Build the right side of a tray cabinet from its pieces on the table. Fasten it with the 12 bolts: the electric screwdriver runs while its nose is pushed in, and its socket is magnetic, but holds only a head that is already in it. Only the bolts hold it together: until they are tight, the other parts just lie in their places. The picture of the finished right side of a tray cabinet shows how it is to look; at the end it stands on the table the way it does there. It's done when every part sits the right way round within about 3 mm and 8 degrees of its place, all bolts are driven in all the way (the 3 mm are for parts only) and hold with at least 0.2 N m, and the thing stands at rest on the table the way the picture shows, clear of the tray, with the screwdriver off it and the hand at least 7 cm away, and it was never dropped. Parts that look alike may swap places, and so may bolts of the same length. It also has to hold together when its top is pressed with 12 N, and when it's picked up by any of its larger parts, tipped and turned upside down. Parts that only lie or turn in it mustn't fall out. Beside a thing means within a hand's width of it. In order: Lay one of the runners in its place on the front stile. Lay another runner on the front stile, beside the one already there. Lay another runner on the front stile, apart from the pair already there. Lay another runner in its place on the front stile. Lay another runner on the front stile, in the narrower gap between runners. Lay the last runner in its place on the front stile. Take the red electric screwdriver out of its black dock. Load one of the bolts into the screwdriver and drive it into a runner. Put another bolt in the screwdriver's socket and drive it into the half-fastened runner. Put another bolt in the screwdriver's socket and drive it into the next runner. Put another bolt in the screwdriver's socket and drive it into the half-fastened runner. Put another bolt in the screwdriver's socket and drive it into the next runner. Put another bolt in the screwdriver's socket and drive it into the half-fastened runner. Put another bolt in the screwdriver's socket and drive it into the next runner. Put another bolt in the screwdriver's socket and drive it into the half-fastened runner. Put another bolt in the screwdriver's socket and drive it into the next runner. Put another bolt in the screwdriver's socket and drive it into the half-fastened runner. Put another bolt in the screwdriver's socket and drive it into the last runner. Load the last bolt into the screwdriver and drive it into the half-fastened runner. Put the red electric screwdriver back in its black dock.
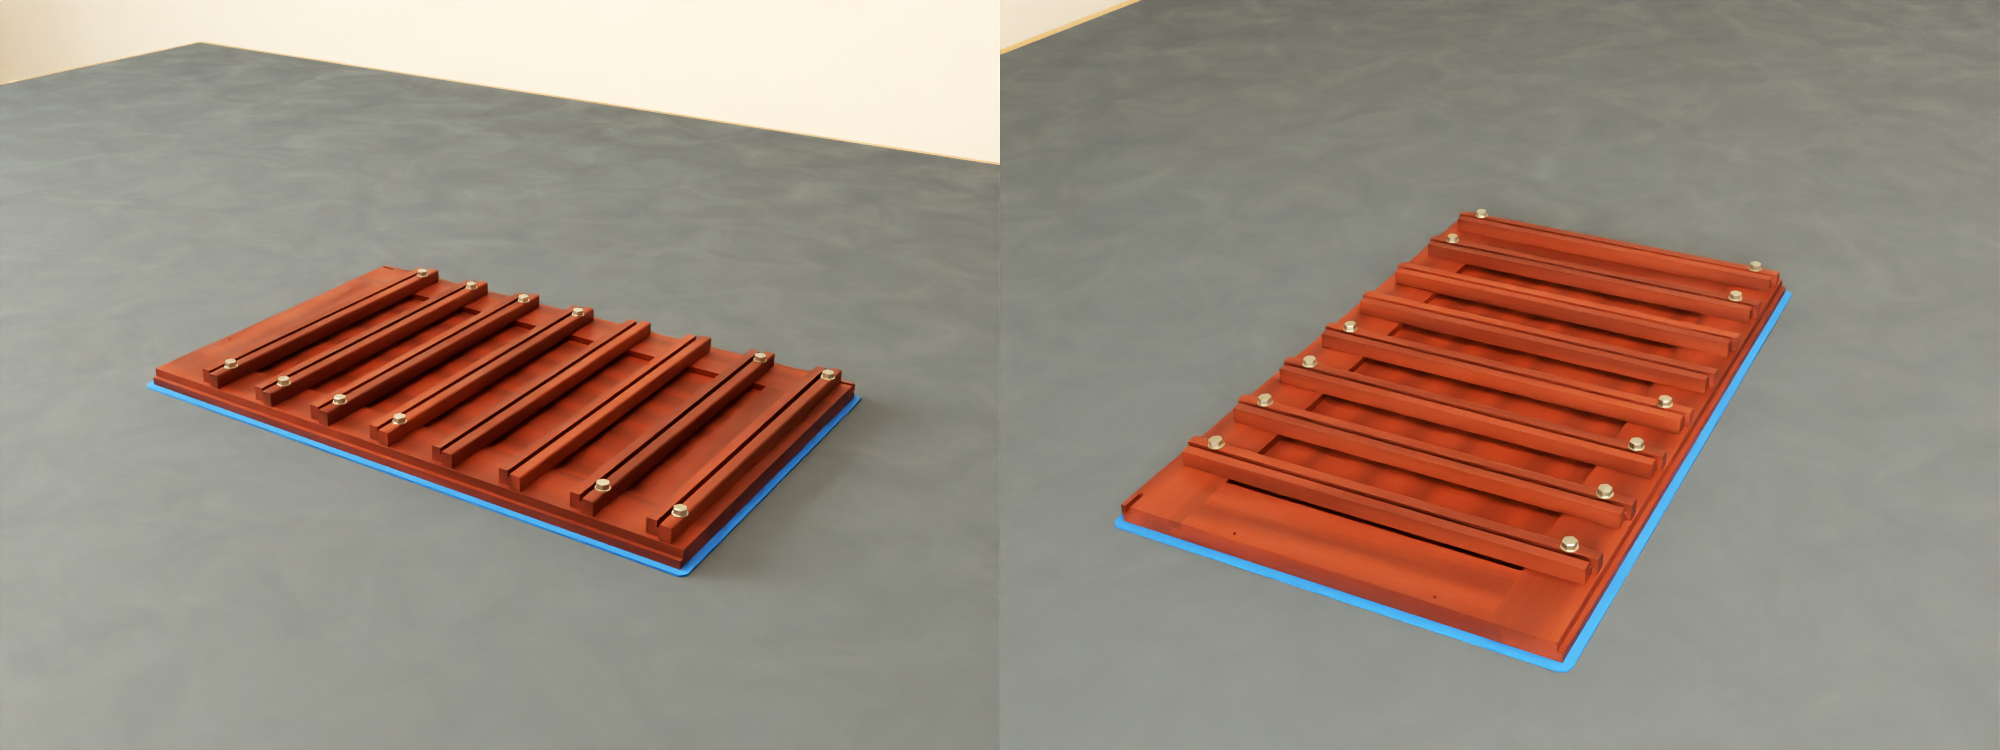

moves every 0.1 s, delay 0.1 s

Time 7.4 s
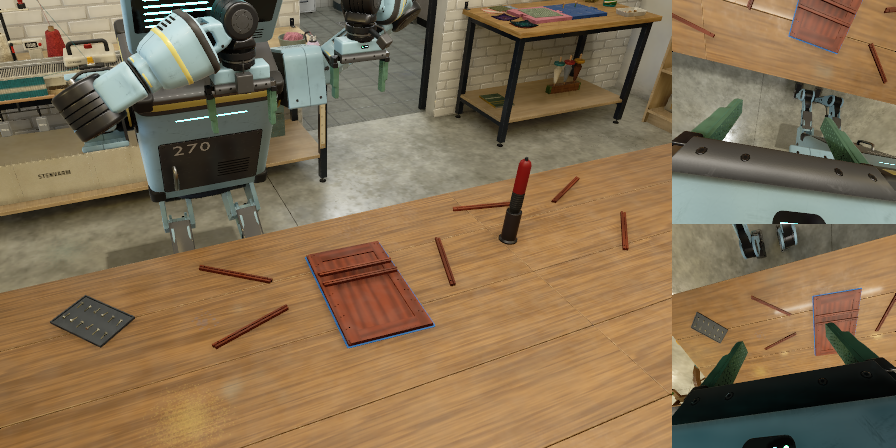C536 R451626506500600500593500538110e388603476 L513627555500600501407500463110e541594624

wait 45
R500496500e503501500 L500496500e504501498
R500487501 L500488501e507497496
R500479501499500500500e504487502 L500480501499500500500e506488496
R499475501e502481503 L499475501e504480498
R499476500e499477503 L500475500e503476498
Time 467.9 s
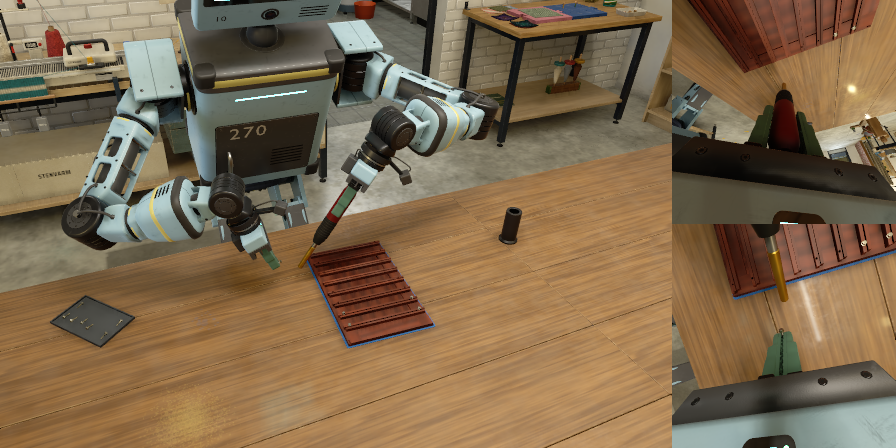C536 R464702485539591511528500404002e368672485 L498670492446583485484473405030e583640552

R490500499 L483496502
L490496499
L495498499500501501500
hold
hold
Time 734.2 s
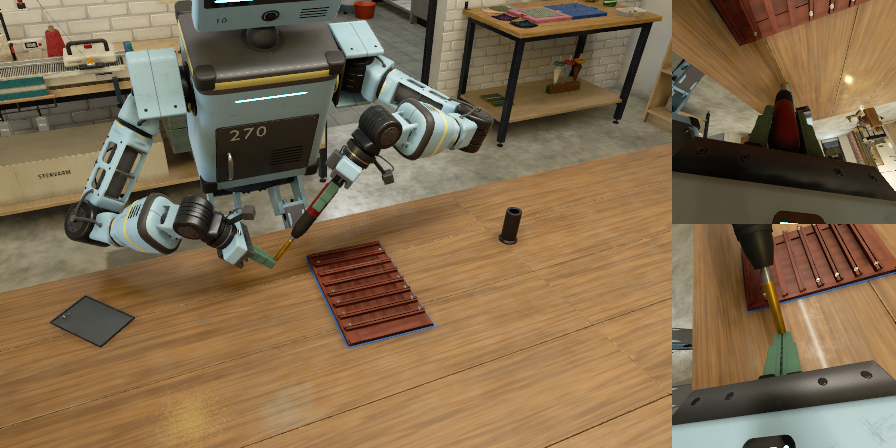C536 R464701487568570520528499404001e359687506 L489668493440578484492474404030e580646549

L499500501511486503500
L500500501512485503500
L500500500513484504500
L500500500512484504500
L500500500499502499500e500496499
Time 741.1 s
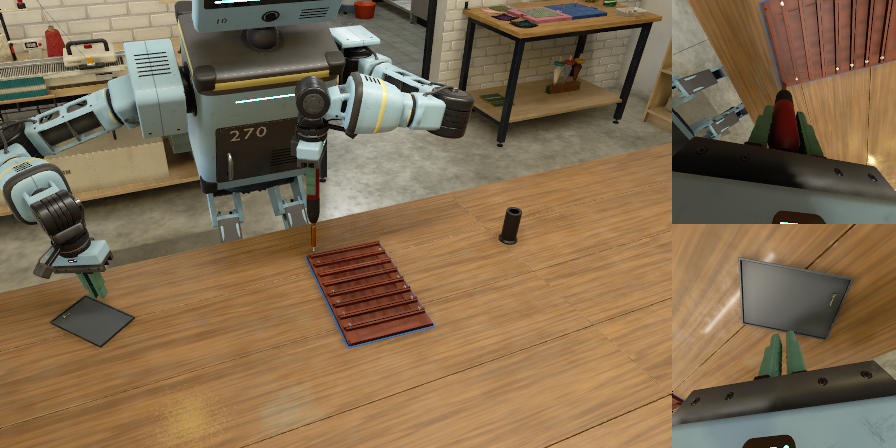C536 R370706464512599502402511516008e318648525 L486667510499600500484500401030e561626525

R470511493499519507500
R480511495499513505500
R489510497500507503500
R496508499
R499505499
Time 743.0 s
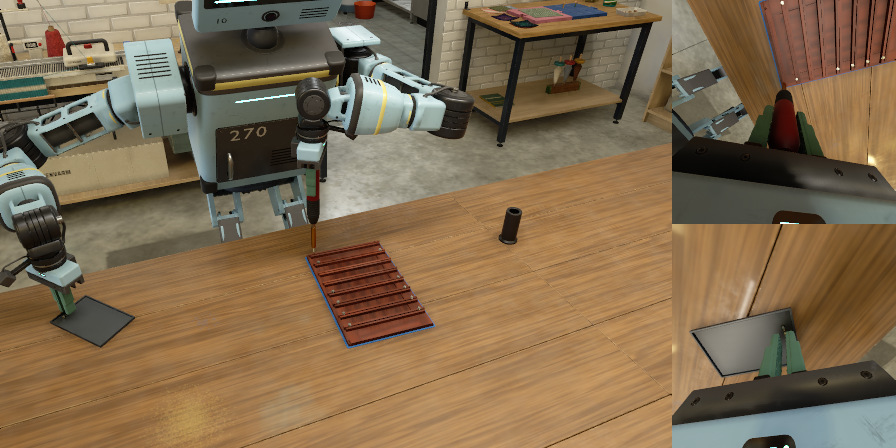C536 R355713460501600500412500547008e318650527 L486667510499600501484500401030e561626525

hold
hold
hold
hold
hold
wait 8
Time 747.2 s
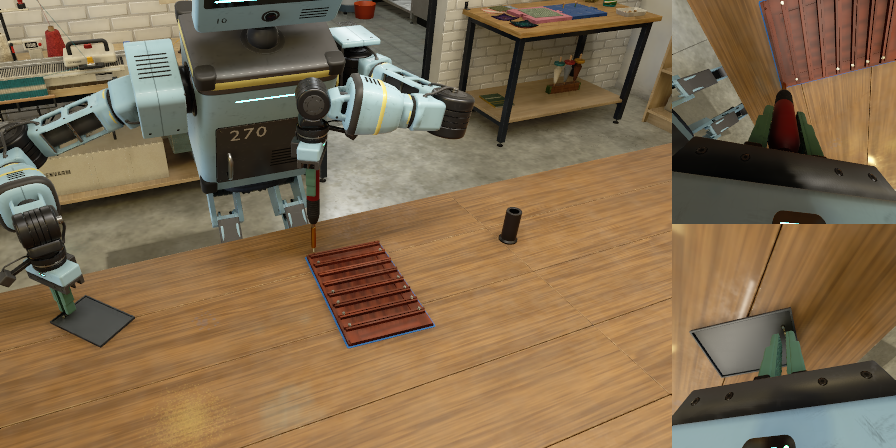C536 R355712460501600500412500547008e318650527 L486667510499600501484500401030e561626525

hold
hold
hold
hold
hold
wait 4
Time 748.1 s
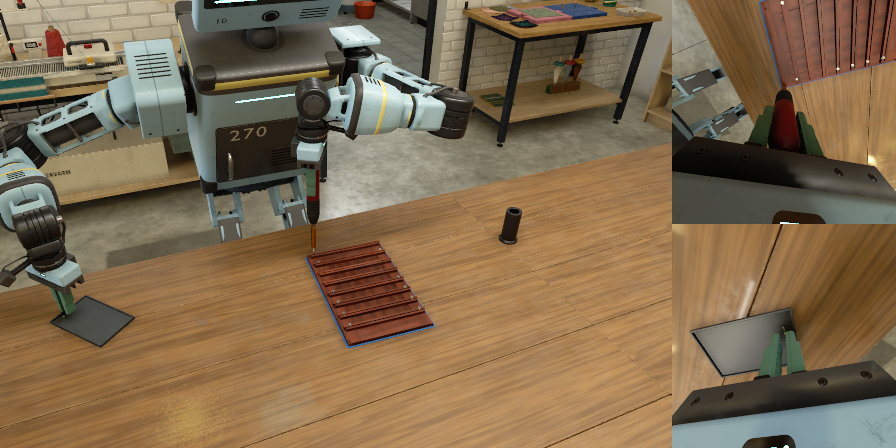C536 R355712460501600500412500547008e318650527 L486667510499600501484500401030e561626525

hold
hold
hold
hold
hold
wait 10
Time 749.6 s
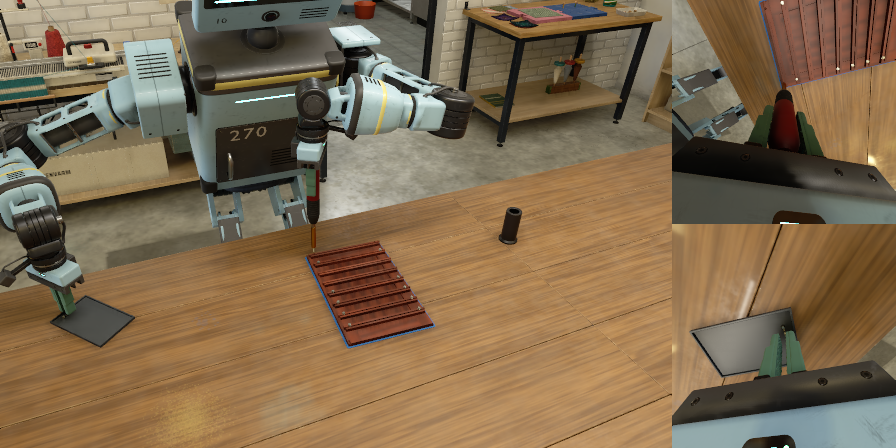C536 R355712460501600500412500547008e318650527 L486667510499600501484500401030e561626525

hold
hold
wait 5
L500500500
L500501501
L500502501
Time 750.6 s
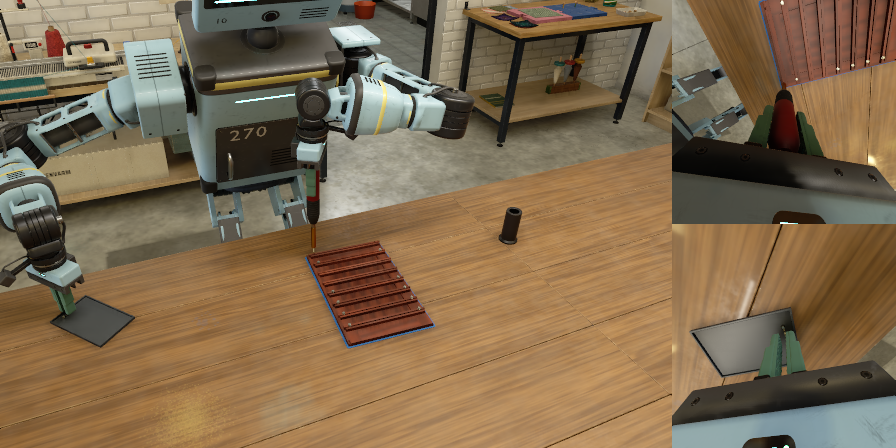C536 R355713460501600500412500547008e318650527 L486667510499600501484500401030e561626525

L500502501
hold
L500500500
L501501500
hold
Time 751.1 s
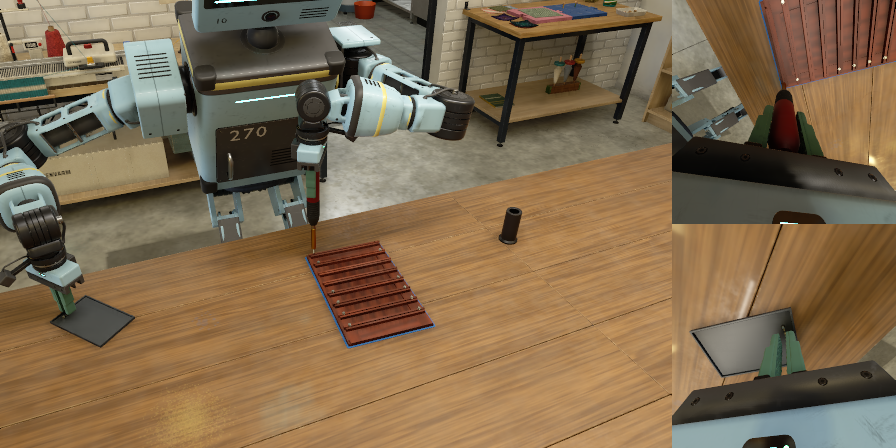C536 R355712460501600500412500547008e318650527 L486669510499600500484500401030e561627525

L500500500
L500500500
L500501500
L500501500
L500502500
L500503500
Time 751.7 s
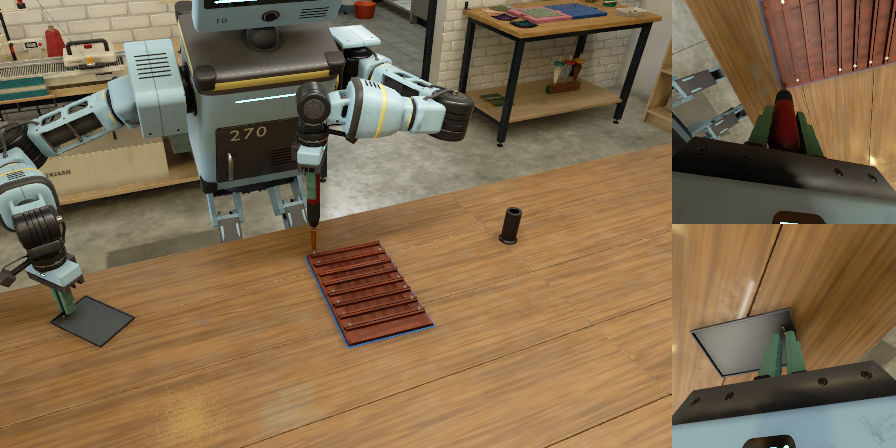C536 R355713460501600500412500547008e318650527 L487670510499600501484500401030e562628525

L500503500
L500502500
L500502500
L500499500
hold
hold
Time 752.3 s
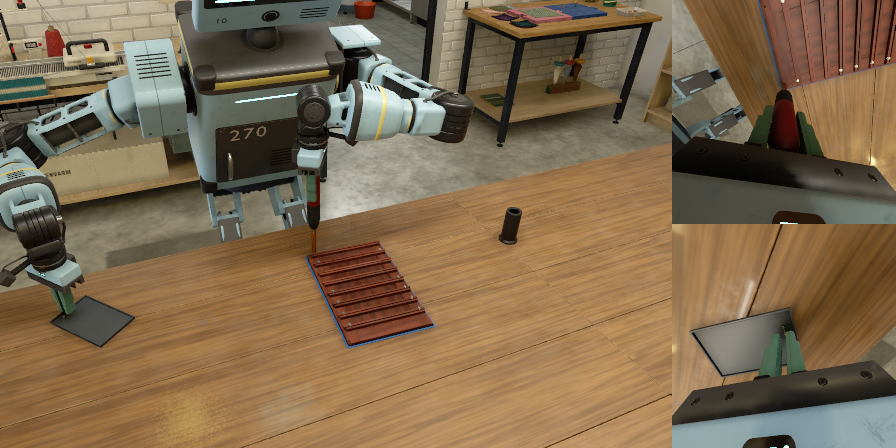C536 R355713460501600500412500547008e318650527 L487671510499600501484500401030e562629525

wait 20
L500501501
L499503501
L500505500
L500504500
hold
hold
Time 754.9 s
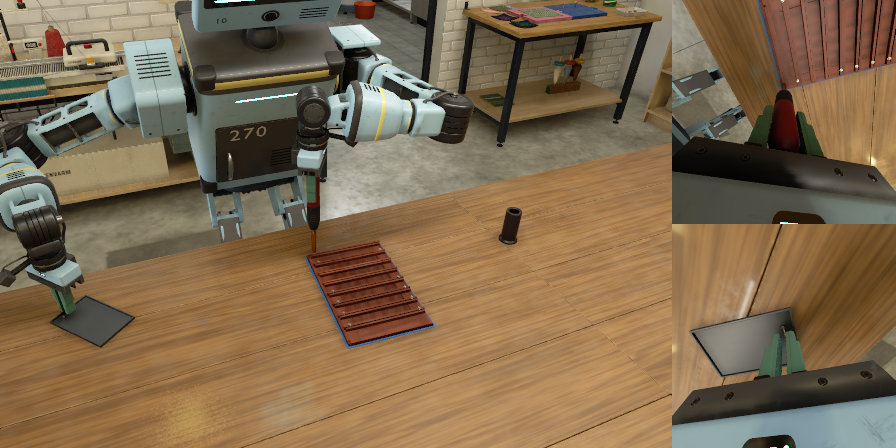C536 R355713460501600500412500547008e318650527 L487672510499600500484500401030e562629525

hold
hold
Le499508500
L500503500
L500504500
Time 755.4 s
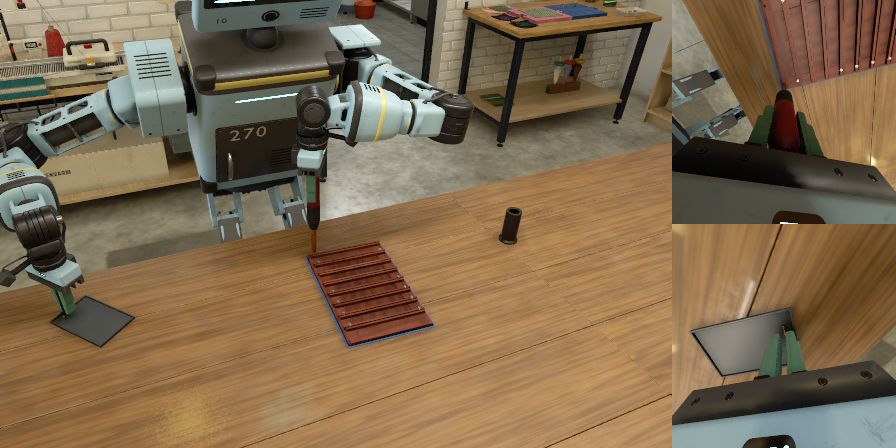C536 R355712460501600500412500547008e318650527 L487672510499600500484500401030e561630525

hold
hold
hold
L500504500
hold
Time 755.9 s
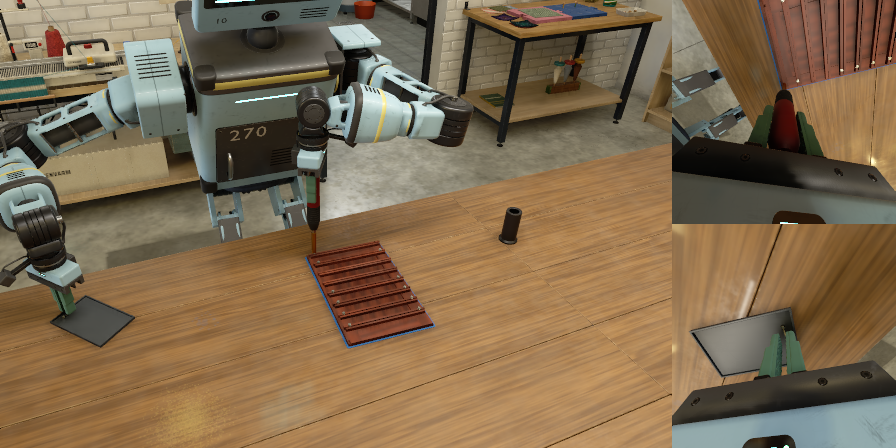C536 R355712460501600500412500547008e318650527 L487672510499600500484500401030e561631525

hold
hold
hold
L500504500
hold
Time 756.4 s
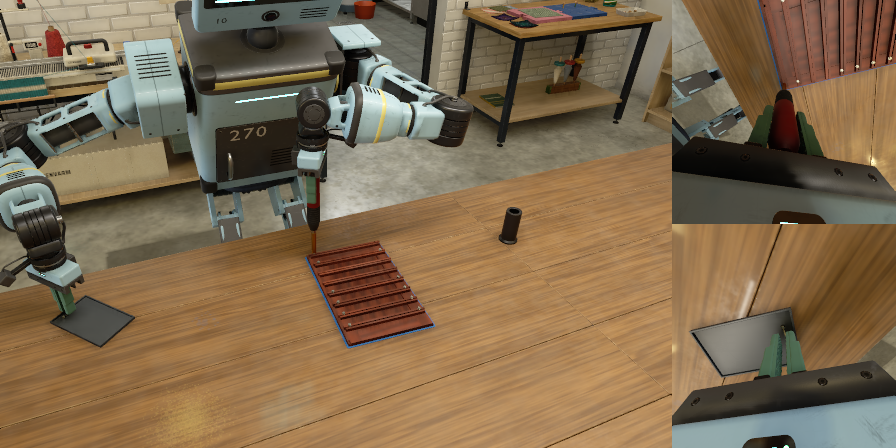C536 R355712460501600500412500547008e318650527 L487672510499600500484500401030e561631525

hold
hold
hold
L500504500
R501502500
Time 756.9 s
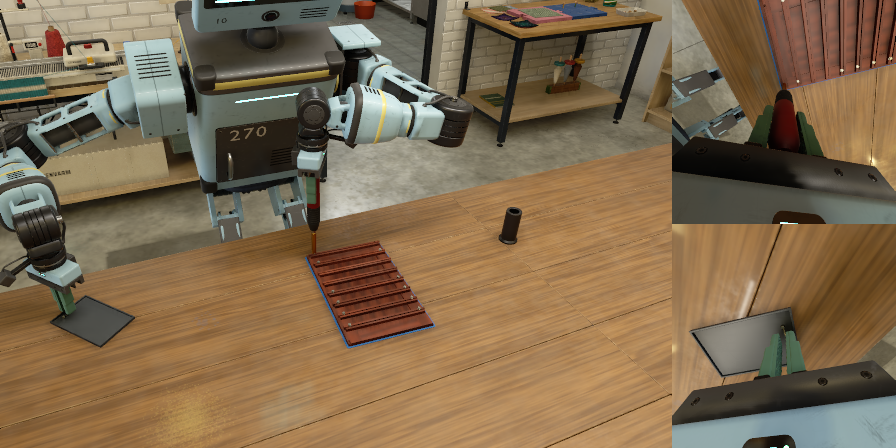C536 R355712460501600500412500547008e318650527 L487672510499600500484500401030e561631525

R502504501
R502504501
R501504500
L500504501
R500502500
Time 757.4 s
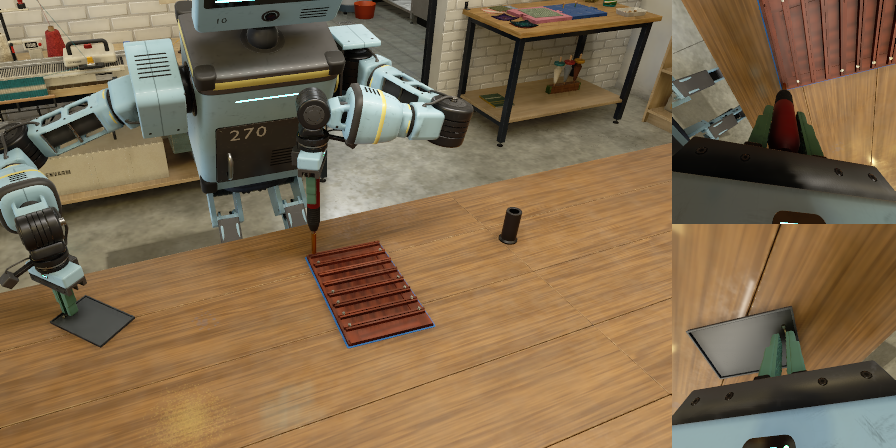C536 R356714461501600500412500547008e318650527 L487673510499600500484500401030e561631525

R500502500
R500502500
R500502499 L500504500
R500502500
R500500500
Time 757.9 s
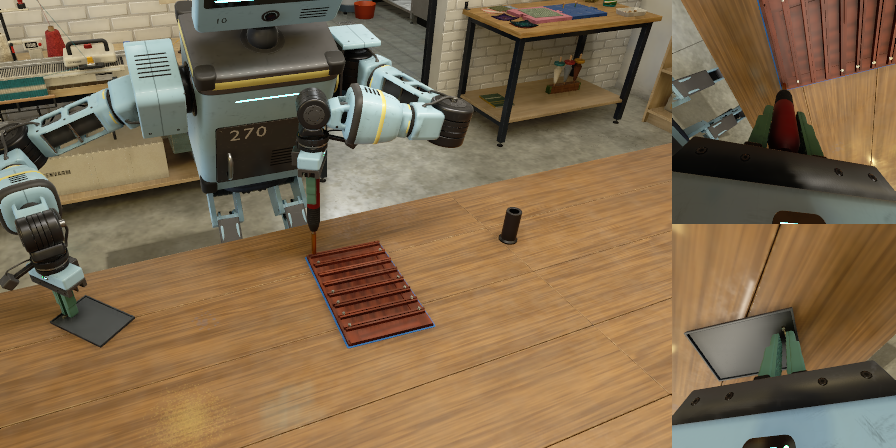C536 R356715460501600500412500547008e318650527 L487673510499600500484500401030e561631525

hold
hold
hold
hold
hold
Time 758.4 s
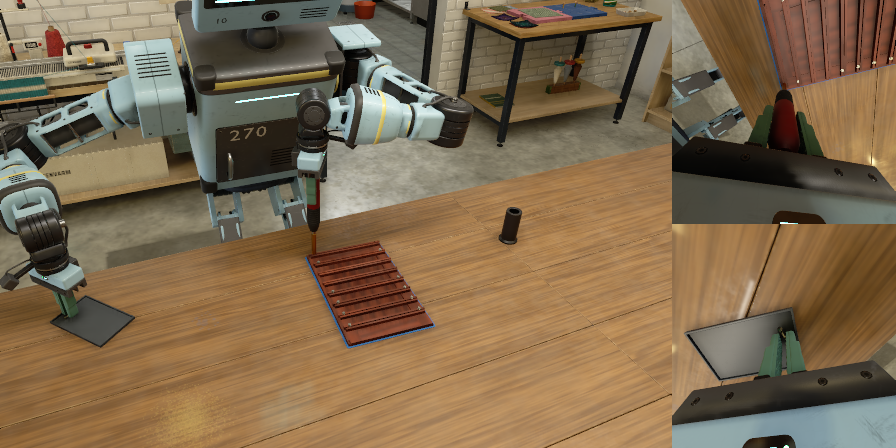C536 R356715461501600500412500547008e318650527 L487673510499600500484500401030e561631525

hold
hold
hold
L500504500
hold
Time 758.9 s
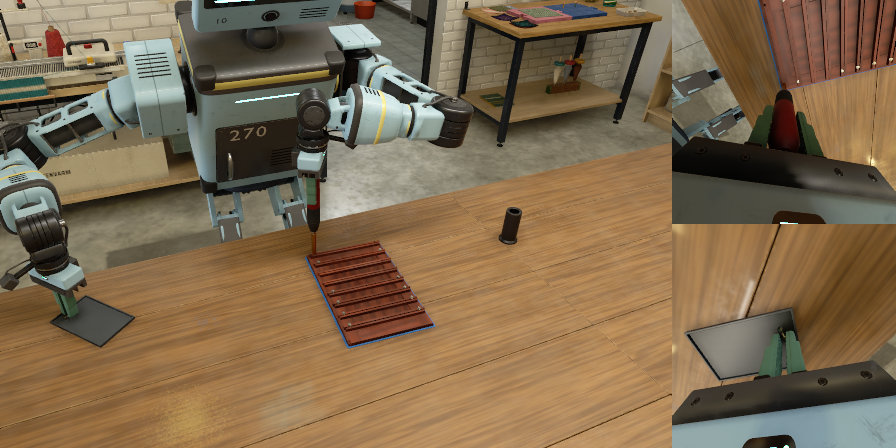C536 R356715461501600500412500547008e318650527 L487673510499600500485500401030e561631525

hold
hold
hold
L500504500
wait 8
R500499500
R500498500
R500498499
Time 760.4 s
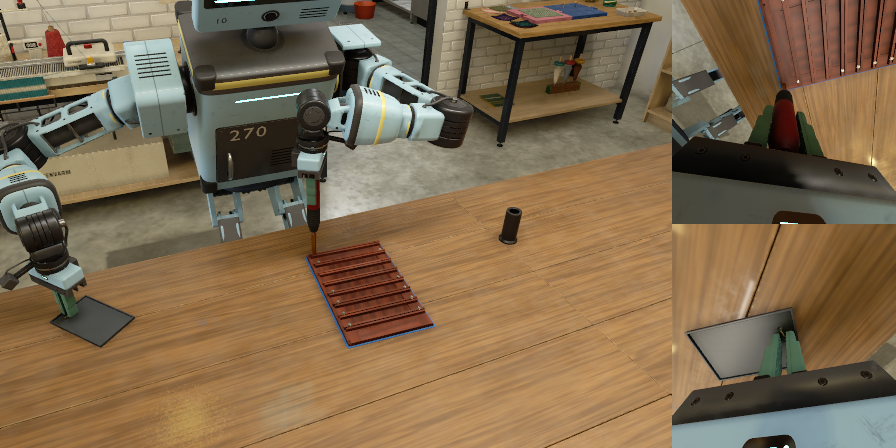C536 R356715461501600500412500547008e318650527 L487673510499600500484500401030e561632525

hold
R499501499
hold
R500502500
hold
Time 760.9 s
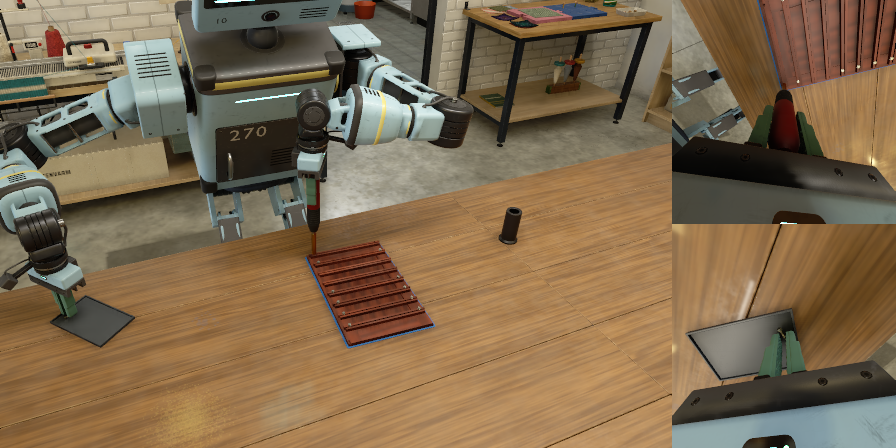C536 R356715460501600500412500547008e318650527 L487673510499600500484500401030e561632525

R500502500
R500502500
R500502500
R500502499
R500503499
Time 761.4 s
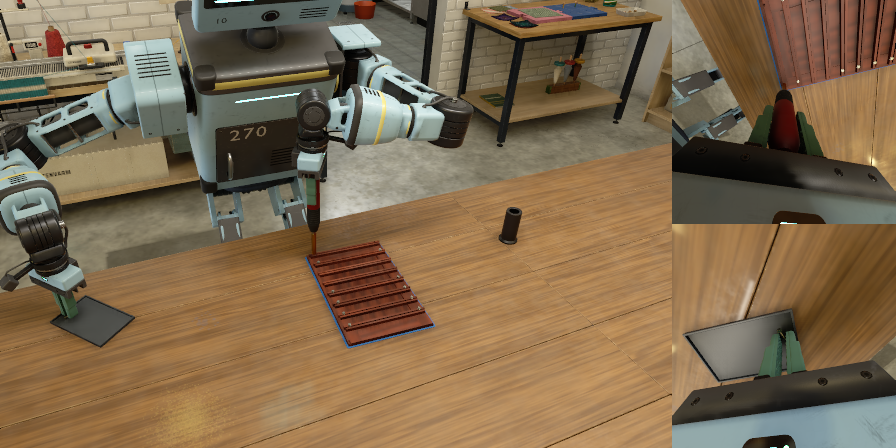C536 R356716460501600500412500547008e318650527 L487673510499600500484500401030e561632525

R500502500
R500500500
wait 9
R500500500500500500492
R500501500
hold
hold
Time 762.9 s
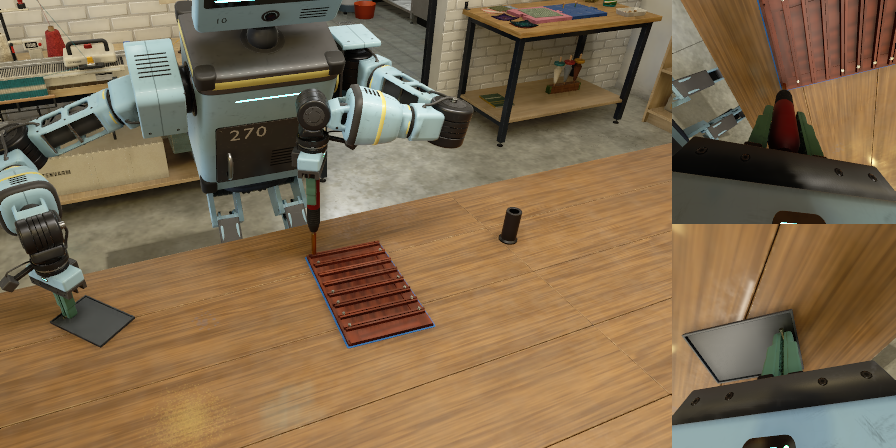C536 R356716460501600500412500547002e318650527 L487673510499600500484500401030e561632525

hold
hold
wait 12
R500499500
R500496500
R501491500
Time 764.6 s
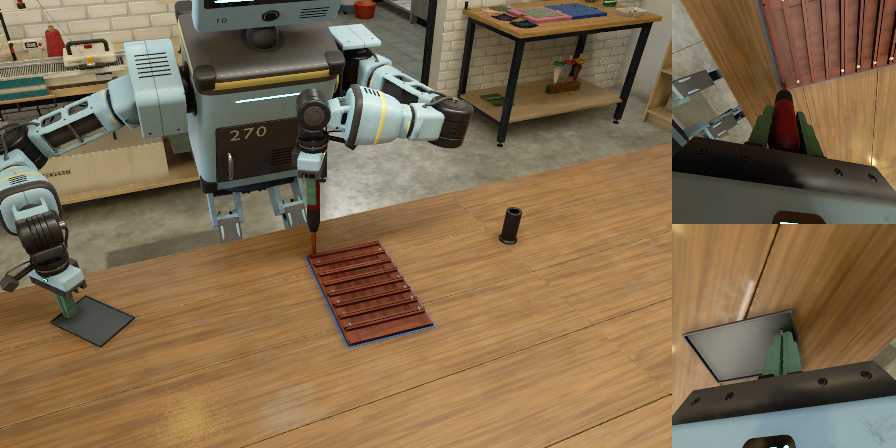C536 R356716460501600500412500547002e318650527 L487673510499600500484500401030e561632525

R503487501500499500500
R509485501500496499500
R517486502501492499500
R528489502501488498500
R538494503500483497500
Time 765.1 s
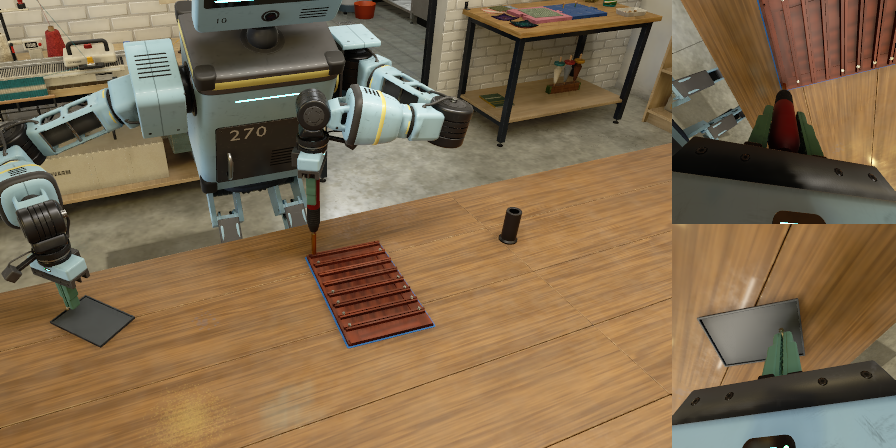C536 R360709461501600501409501541002e318648526 L487673510499600500484500401030e561632525

R542497504500482496500
R537499505500483496500e507497481
R533500504500485496500e511526491
R536501504500484496500
R544500505499480496500
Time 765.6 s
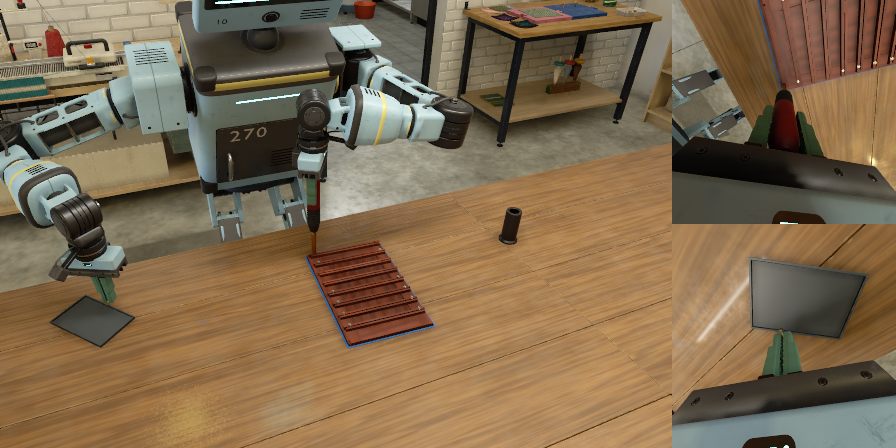C536 R380707463507600502401507511002e321646515 L487673510499600500484500401030e561632525

R551501506499478496500
R553500506499477495500
R554500506498477495500
R554500506498477495500
R553500506497477494500
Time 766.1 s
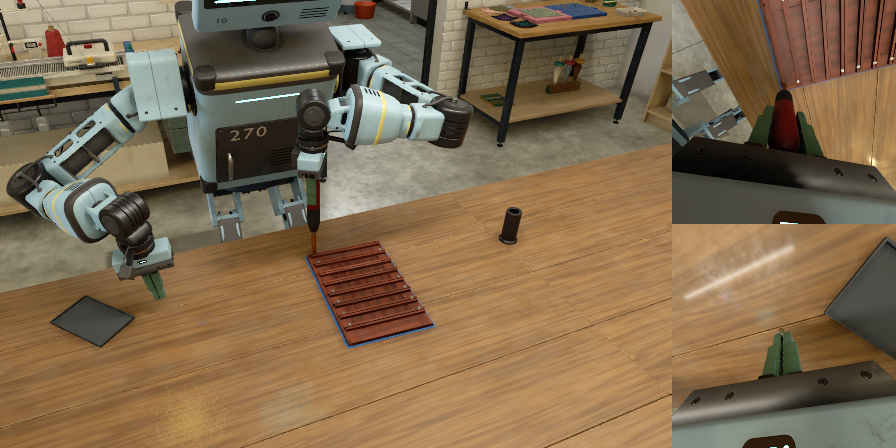C536 R407707466514599504406514469002e336666505 L487673510499600500484500401030e561632525

R552501506497477494500
R552502507497477495500
R552501507497477494500
R552500507496477494500
R552500506495477494500
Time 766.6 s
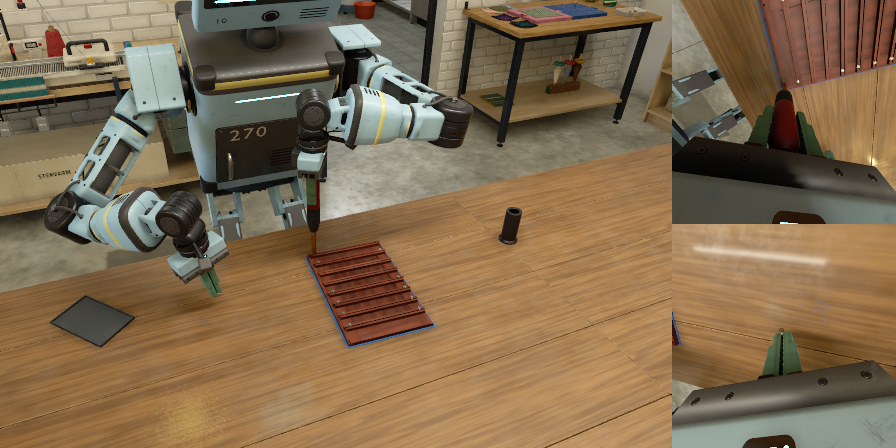C536 R437708469521597506431520431002e357677495 L487673510499600500484500401030e561632525

R553500506495478494500
R553500506495478494500
R552500506495477494500
R552500506495478493500
R552500507494478493500
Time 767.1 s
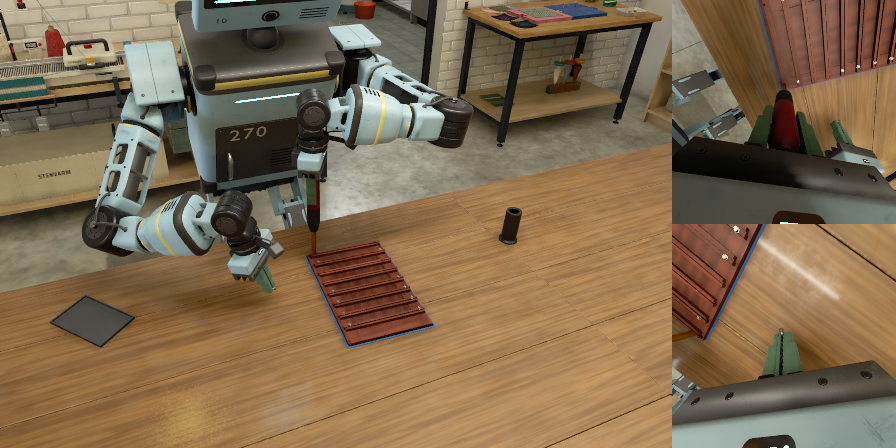C536 R466708472528596508470517406002e380680487 L487673510499600500484500401030e561632525

R553499506493478493500
R553499505493479494500
R549500505494480494500
R543502505494482494500
R533505504495486495500
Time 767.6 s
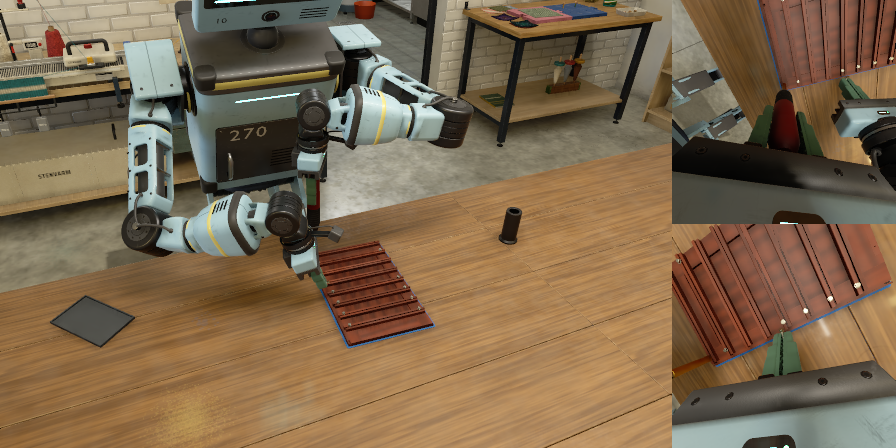C536 R495707475535593510512506401002e402677484 L487673510499600500484500401030e561632525

R522509503497491497500e517501505
R511510501499496498500
R504509500499499499500
R501507500
R500505500
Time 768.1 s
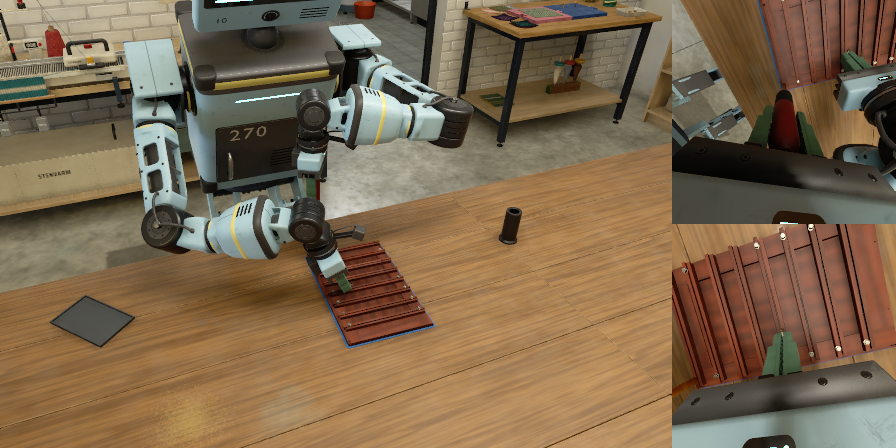C536 R506711476538592511528500404002e411677485 L487673510499600500484500401030e561632525

R500505500501500500500
hold
hold
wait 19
L500501500
L500496501e500492500
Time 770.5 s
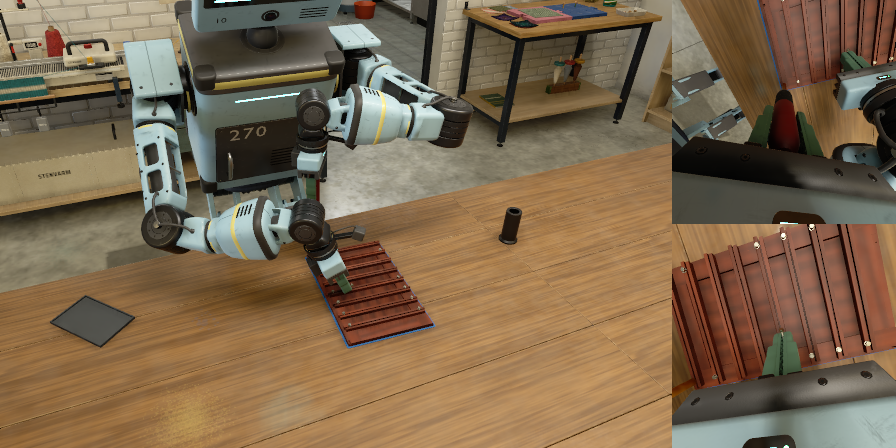C536 R506712476539592511528500404002e411677485 L486673510499600500484500401030e561632525

L500496501
R499505500
hold
hold
hold
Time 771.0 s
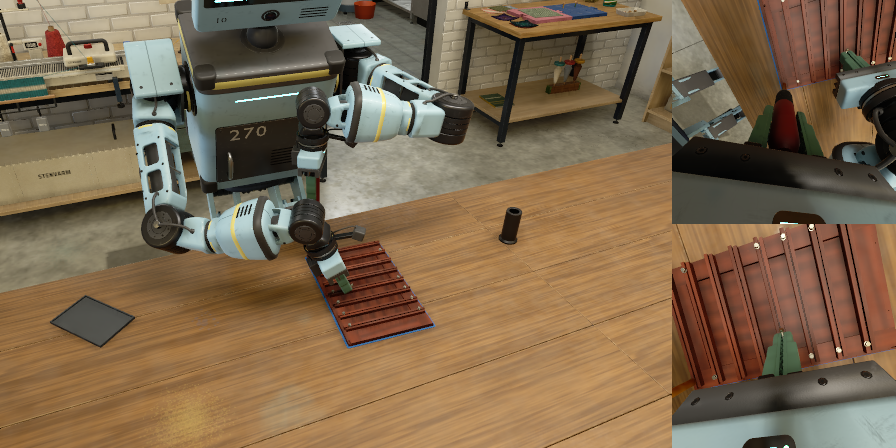C536 R506712476539591511528500404002e410677485 L487672510499600500484500401030e562630526

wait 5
L499499500
L499503500
L500507500
L500509500
L500506500
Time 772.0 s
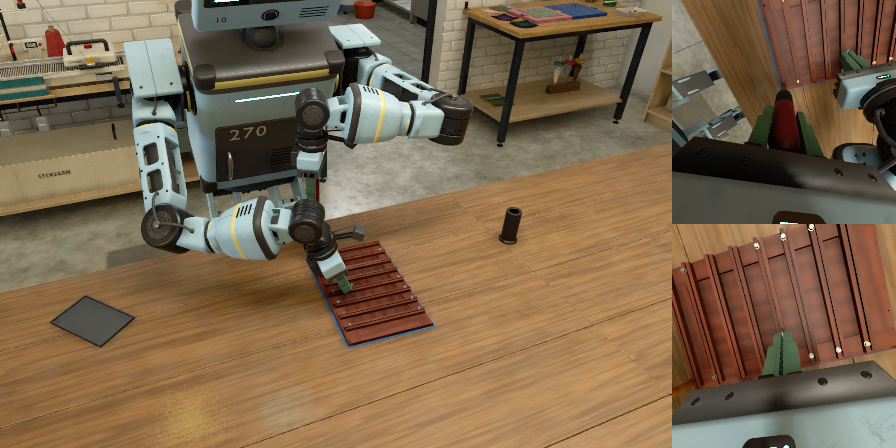C536 R506712476539591511528499404002e410677485 L486673510499600500485500401030e561630525

L500504500
hold
hold
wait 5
Le499511500
hold
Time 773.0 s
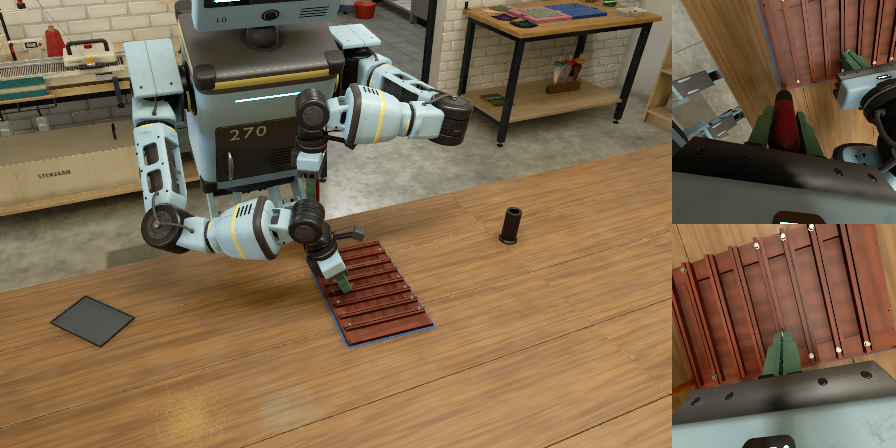C536 R506712476539591511528499404002e410677485 L486673510499600500484500401030e561630525

hold
hold
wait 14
L500497500e501494501
L500486500e502479500
R499502500 L500485500
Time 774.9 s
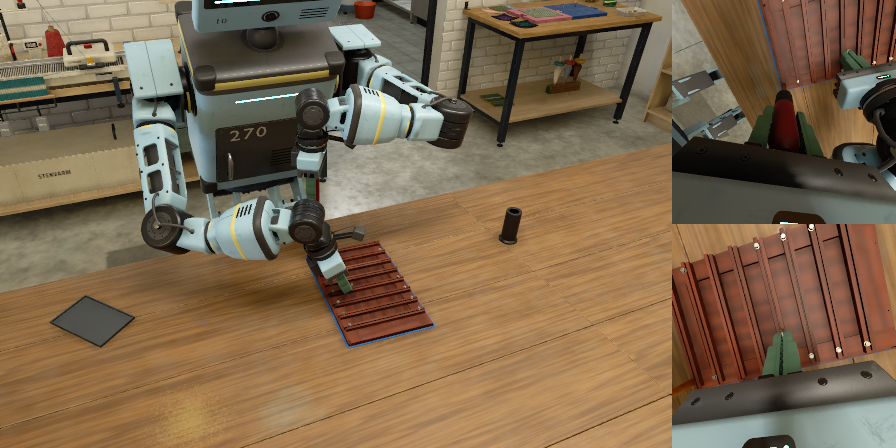C536 R506712476539591511528499404002e410677485 L486672510499600500484500401030e561631525

R500498500 L500490500e500488500
R500494500 L500494500
R498490500 L500496500
R491489501 L501496498499500502500
R484488503 L502496496498500504500
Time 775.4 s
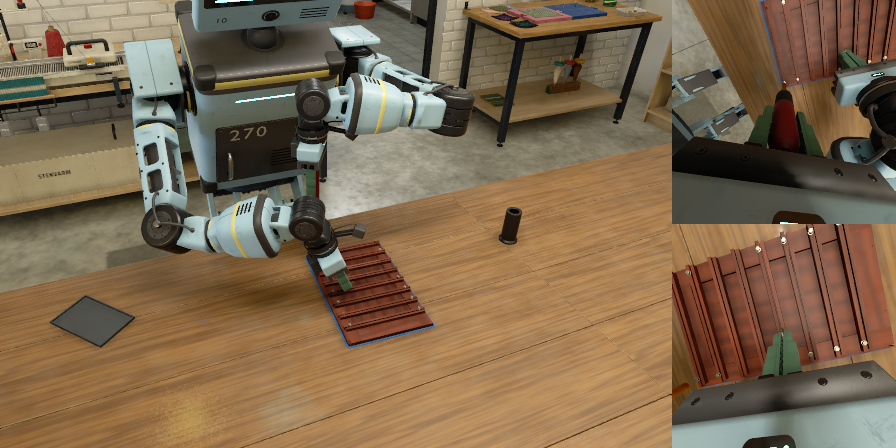C536 R506709476538592511528500404002e411676485 L486668510499600501484500401030e561625525

R474490505 L504499494497501508500
R463492506 L505501491496502511500
R456494507 L505502489496502513500
R453496508 L505503488496503514500
R451497509e455504506 L506504487495503515500e519526525
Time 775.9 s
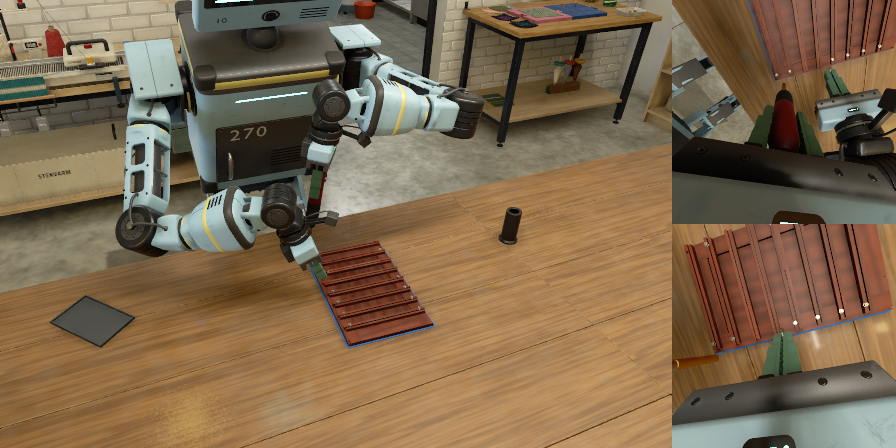C536 R489704479539592510528499404002e395677483 L488668506481598495483492402030e570630532

R451496509 L507503487494502515500
R454497509 L508503487495502515500
R460497508 L507503487495502515500
R470498506 L505502488495502514500
R480499503 L501499489495501512500
